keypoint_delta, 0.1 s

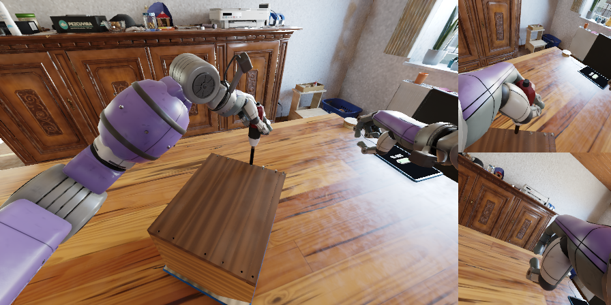R 328 265 384, -15 85 51, -4 -52 85, 2, tips 18 34 107, 18 59 108, 6 43 74, -10 41 66. L 92 237 396, 65 74 -15, -12 -10 -99, 0, tips 15 -41 122, 24 -46 124, 6 -47 122, -10 -44 55. Base. Head -3 38. Camera 568, 0 62 79, 100 0 0

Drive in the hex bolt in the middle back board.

R500500500t500500500i500500500m500500500r500500500 L499505500500500500500500500t503474488i494515492m498516487r500500501 B500500500
